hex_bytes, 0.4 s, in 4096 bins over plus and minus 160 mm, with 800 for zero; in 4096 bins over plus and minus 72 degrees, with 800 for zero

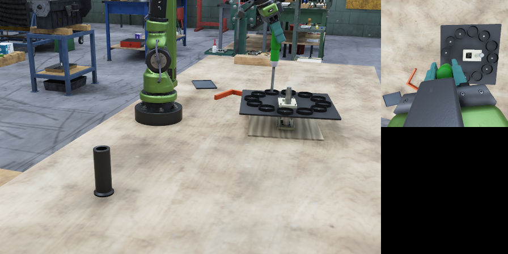R 312 218 1567, 44 90 2, 4 1 -100, 37. Camera 504, 0 33 94, 100 -1 0

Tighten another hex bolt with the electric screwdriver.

801803817800800800B7D
